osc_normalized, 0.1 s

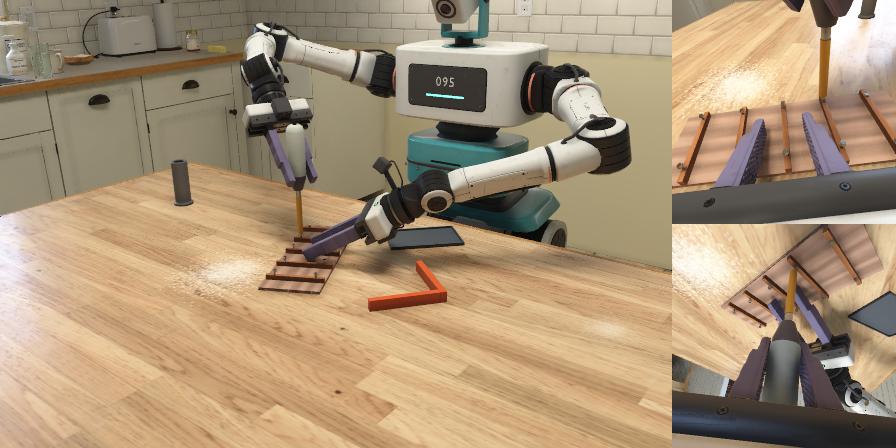R 567 -61 909, 27 66 -70, -93 38 0, 35. L 592 -12 784, 41 -78 -47, -89 -46 0, 48. Base. Camera 1455 799 1275, -71 -62 -35, -65 76 -3

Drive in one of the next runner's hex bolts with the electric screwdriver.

[-0.001, 0.000, -0.008, 0.000, 0.000, 0.000, 1.00, 0.000, 0.000, 0.000, 0.000, 0.000, 0.000, 0.25, 0.000, 0.000, 0.000]
